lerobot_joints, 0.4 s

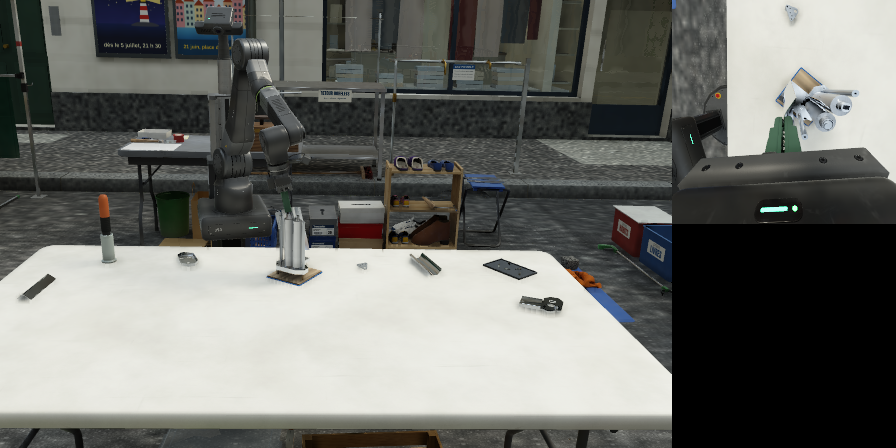R joints -18 30 89 13 60 -76, 501 125 969, -5 20 -98, 100 -5 -6, 2. Torso joints 445. Base. Camera 2321 -213 1518, -92 25 -31, 26 97 2
{"j1.pos": -18.1, "j2.pos": 30.1, "j3.pos": 89.4, "j4.pos": 13.5, "j5.pos": 60.2, "j6.pos": -75.5, "grip.pos": 2, "t1.pos": 445.0, "forward.pos": 0.0, "left.pos": 0.0, "turn_left.pos": 0.0}

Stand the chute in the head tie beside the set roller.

{"j1.pos": -18.5, "j2.pos": 30.0, "j3.pos": 89.9, "j4.pos": 13.3, "j5.pos": 59.3, "j6.pos": -75.3, "grip.pos": 0, "t1.pos": 445.0, "forward.pos": 0.0, "left.pos": 0.1, "turn_left.pos": 0.0}
